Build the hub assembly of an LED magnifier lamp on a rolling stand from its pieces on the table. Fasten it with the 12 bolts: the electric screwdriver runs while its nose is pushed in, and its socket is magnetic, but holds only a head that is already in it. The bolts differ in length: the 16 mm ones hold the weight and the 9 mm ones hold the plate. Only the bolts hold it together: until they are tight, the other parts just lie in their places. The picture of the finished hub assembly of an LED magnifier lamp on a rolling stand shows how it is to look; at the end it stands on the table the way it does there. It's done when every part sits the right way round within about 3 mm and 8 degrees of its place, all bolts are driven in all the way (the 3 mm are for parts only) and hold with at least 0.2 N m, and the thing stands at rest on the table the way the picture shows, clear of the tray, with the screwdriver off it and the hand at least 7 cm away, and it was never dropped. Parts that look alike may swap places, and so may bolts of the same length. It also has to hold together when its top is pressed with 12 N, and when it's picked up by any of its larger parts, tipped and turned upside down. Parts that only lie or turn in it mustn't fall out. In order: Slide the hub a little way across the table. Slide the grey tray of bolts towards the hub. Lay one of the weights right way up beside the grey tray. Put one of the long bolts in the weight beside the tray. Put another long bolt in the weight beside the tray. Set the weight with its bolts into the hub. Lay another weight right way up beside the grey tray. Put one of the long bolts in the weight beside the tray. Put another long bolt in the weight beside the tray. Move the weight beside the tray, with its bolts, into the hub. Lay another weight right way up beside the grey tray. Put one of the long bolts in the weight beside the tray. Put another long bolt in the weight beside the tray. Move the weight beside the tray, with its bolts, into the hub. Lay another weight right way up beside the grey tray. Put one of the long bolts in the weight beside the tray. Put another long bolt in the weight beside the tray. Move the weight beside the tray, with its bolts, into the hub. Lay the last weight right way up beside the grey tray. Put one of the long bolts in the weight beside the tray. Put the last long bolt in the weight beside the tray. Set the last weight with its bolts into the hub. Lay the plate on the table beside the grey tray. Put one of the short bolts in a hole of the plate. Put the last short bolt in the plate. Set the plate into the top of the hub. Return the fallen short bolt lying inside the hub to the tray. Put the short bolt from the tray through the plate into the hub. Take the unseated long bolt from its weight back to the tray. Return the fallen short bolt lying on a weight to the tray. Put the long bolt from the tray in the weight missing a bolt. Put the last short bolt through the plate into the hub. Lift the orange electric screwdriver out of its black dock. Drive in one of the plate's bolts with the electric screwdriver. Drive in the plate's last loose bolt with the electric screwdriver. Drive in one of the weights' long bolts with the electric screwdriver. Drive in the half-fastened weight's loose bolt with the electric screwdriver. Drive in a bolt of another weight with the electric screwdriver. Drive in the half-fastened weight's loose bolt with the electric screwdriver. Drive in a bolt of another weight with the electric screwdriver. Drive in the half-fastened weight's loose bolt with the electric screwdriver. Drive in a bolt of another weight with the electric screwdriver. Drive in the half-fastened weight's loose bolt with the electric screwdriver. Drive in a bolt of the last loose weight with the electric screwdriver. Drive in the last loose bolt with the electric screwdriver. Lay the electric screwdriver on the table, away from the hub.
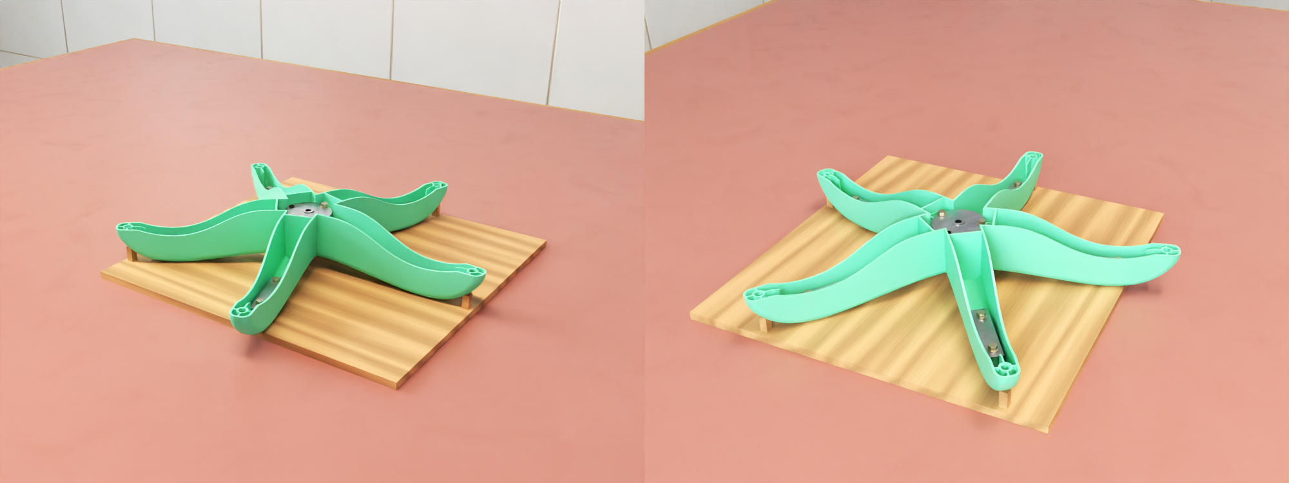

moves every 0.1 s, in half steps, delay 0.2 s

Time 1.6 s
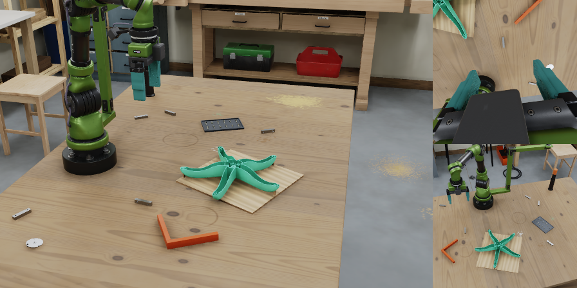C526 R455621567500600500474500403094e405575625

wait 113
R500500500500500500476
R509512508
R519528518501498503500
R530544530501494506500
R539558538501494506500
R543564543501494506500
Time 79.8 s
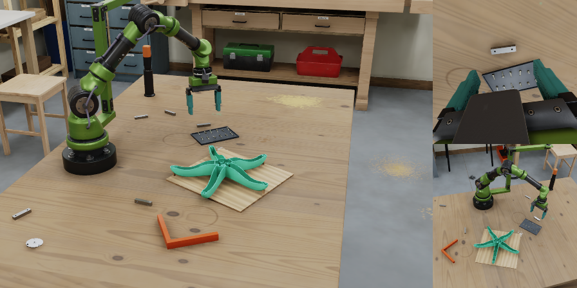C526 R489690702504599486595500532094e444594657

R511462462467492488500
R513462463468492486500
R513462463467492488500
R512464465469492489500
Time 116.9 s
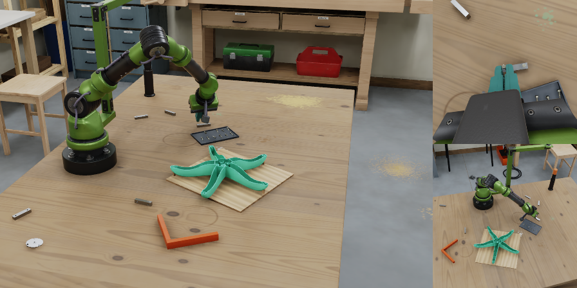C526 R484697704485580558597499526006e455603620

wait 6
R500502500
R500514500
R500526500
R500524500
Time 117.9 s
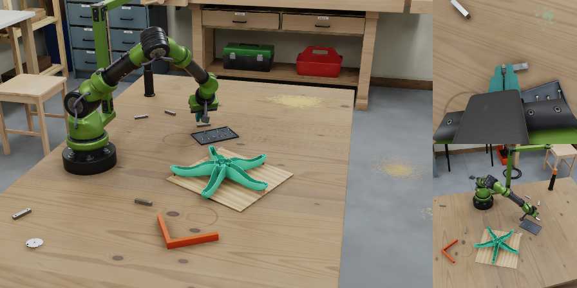C526 R483697704485580558597500526006e456604620

R500516500
R500510500
R500508500
hold
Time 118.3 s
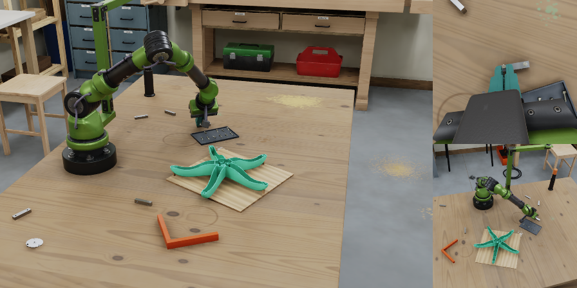C526 R483702704484580558596500526006e458607620

hold
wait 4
R500502500
R500504500
R500504500
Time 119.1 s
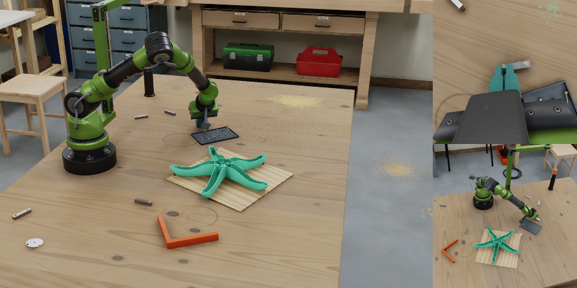C526 R483703704485580558597500526006e458607620

R500502500500500500515
R500500500500500500507
hold
hold
hold
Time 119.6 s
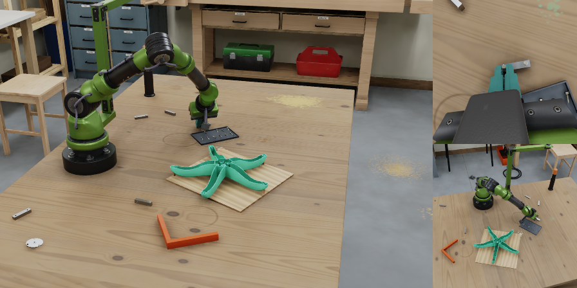C526 R483703704485580558597500526006e458608620

hold
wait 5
Re504514486
hold
R500492500
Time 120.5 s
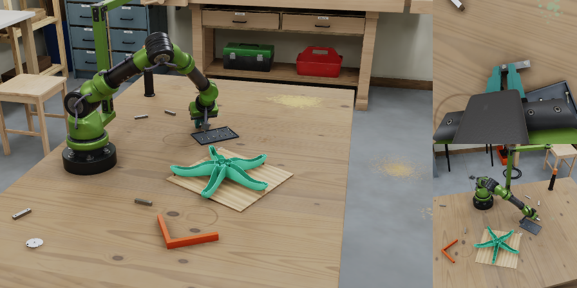C526 R483703704485580558596500526013e459609619

R502482501500500500540
R507480507504500501540
R513482513509500501540
R516484516511500502540
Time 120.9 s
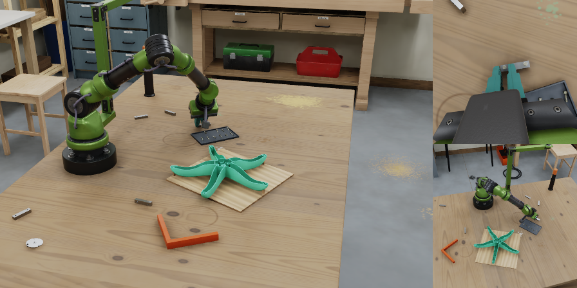C526 R484701704484580558597500526013e458608618

R516486516509500504540
R511492509508500503527
R502498504
hold
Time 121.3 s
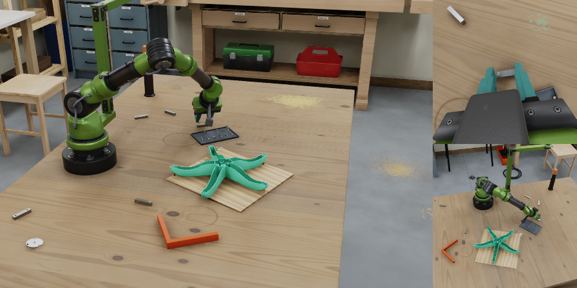C526 R487698707483575564597500526041e460611617

hold
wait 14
R501502503500500500496
R498506511
R497510512
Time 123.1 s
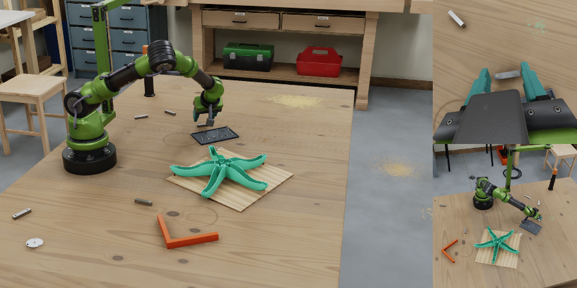C526 R487697708483574565597500526054e460612616

R497512508500500500506
R499510502
R500506500
R500502500500500500496
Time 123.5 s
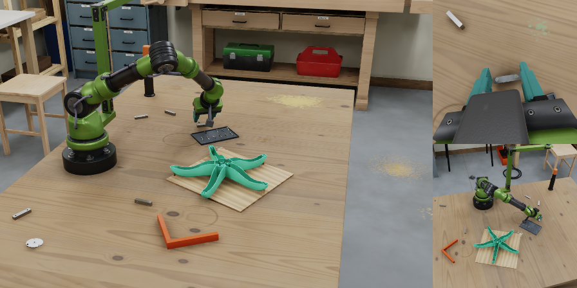C526 R487699709483574565597500526050e461613618

hold
hold
R500500500500500500496
hold
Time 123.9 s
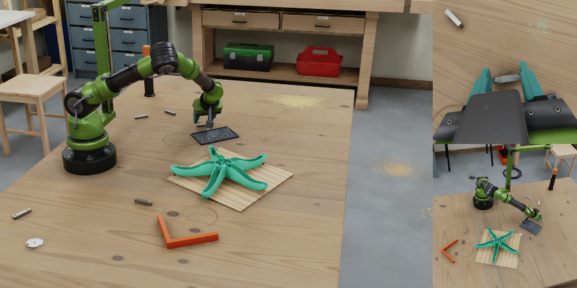C526 R487700709483574565597500526046e462614618

R500500500500500500496
hold
R500500500500500500496
hold
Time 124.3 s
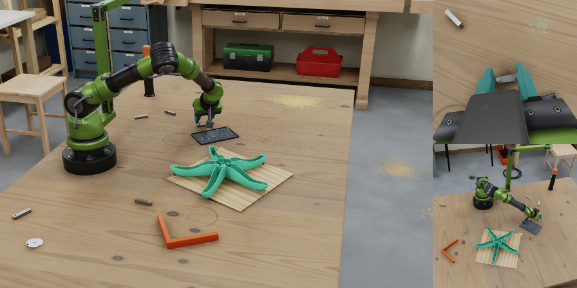C526 R487700709483574565597500526039e462614618

hold
hold
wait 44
Re508526477
hold
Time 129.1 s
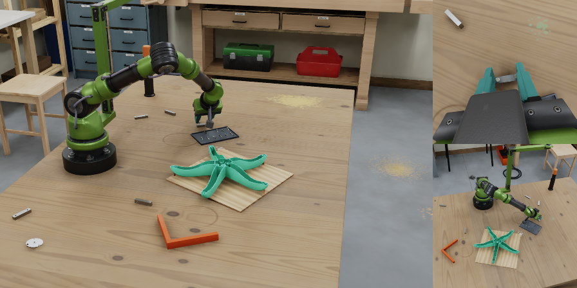C526 R487700709483574565597500526038e462614618

hold
hold
hold
hold
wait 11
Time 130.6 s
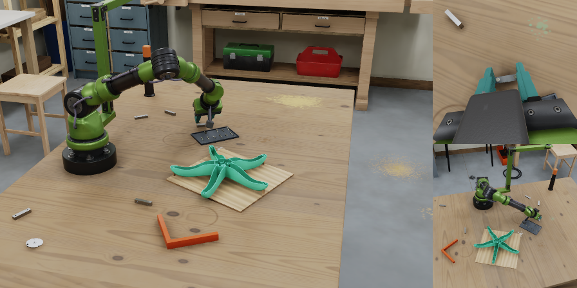C526 R487700709483574565597500526038e462617615

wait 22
R500488500
R500466500
R501448491
R503438473500502500500
R504444447501504498500
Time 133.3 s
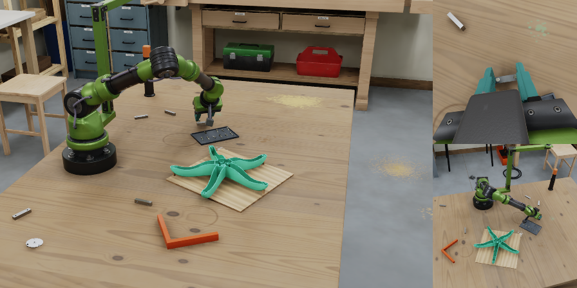C526 R487697709483574565597500526038e461615614

R503460423501506498500
R505476407501508498500
R502490400499508497500
R498498398499508497500
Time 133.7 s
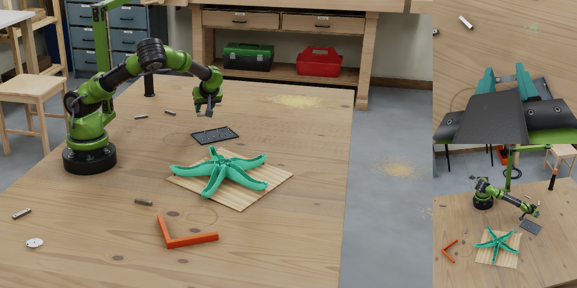C526 R488685698486574566597498523038e453607606

R498500398501510496500
R497500397502510497500
R493500399501508498500
R493500399499508497500
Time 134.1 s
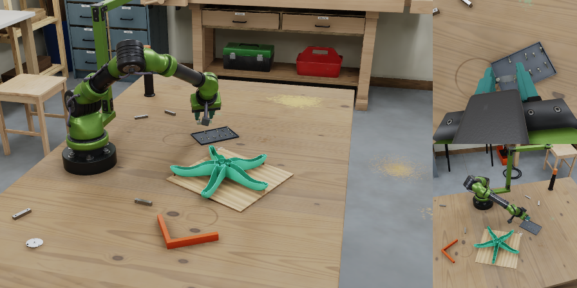C526 R488684673494574567599495515038e436605588

R490500400499510497500
R488500398499510497500
R486502399499508497500
R483502400499508497500
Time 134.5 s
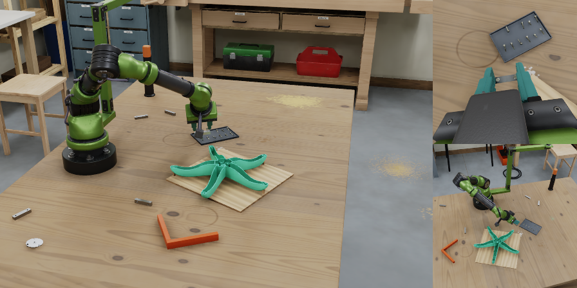C526 R486683650501574567599492507038e422605579

R482502401499510497500
R480506400499510497500
R482512401499510497500
R483518414501508496500
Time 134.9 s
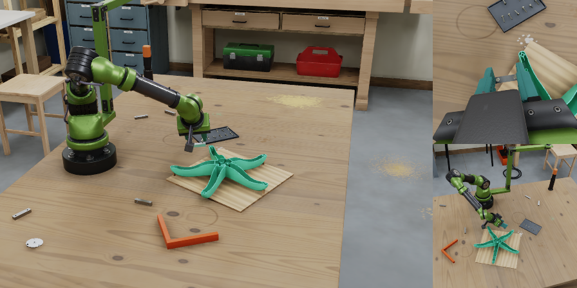C526 R483684631506574567600490501038e413603578

R484522434499506497500
R488520456498504499500
R494510479
hold
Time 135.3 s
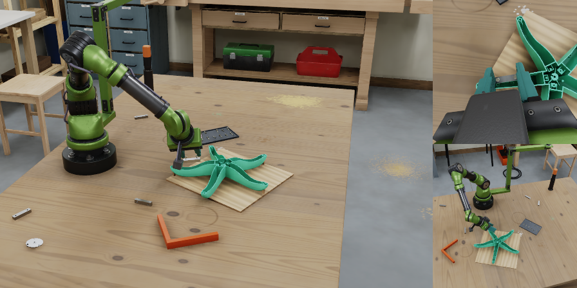C526 R478688611513573567599488494038e411597582

hold
hold
Re506494509
hold
hold
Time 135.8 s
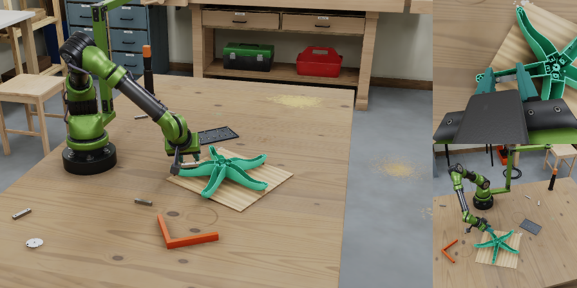C526 R478689610513574566599488494038e411597583

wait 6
R501500503
R501506510
R502512516500502500500
R501518510
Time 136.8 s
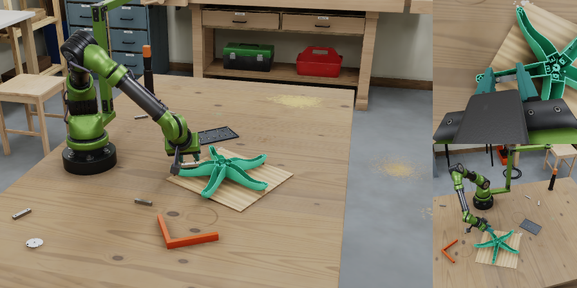C526 R478689610513574566599488494038e412596583

R501520503
R500520500
R500518500
R500514500
